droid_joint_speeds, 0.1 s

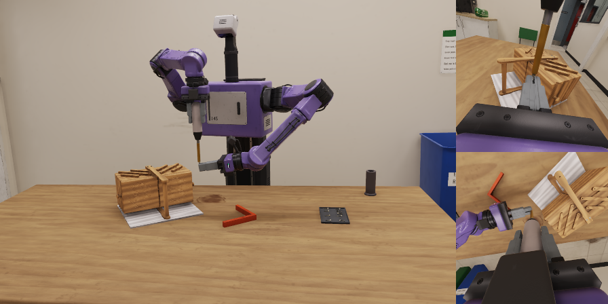R joints 130 -2 62 64 -9 -105 73, 511 50 1115, 0 0 -100, 26 -97 1, 35. L joints 108 47 37 107 67 -44 38, 507 60 936, 26 -95 -15, -97 -26 0, 2. Torso joints 730. Base. Camera 1859 765 1324, -89 -39 -21, -40 92 -4

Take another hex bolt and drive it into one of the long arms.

[0.00, -0.01, -0.01, -0.01, 0.00, 0.00, -0.01, 0.99, 0.00, 0.00, 0.00, 0.00, 0.00, -0.01, 0.00, 1.00, 0.000, 0.000, 0.000, 0.00]
